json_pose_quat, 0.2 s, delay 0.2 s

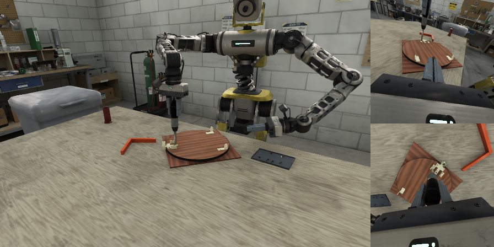R 552 -146 186, 2 -1 -100, 0 -100 1, 31. L 390 130 99, 31 -94 -15, -95 -31 0, 2. Base. Camera 1280 329 481, -80 -47 -37, -49 87 -4
{"right": {"position": [0.552, -0.146, 0.186], "rotation": [0.006, 1.000, 0.001, 0.011], "gripper": 0.031}, "left": {"position": [0.390, 0.130, 0.099], "rotation": [0.383, 0.614, -0.444, 0.529], "gripper": 0.002}, "base": [0.000, 0.000, 0.000]}

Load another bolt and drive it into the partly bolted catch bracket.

{"right": {"position": [0.554, -0.146, 0.182], "rotation": [0.004, 1.000, 0.002, 0.009], "gripper": 0.021}, "left": {"rotation": [0.383, 0.614, -0.444, 0.528], "gripper": 0.000}}
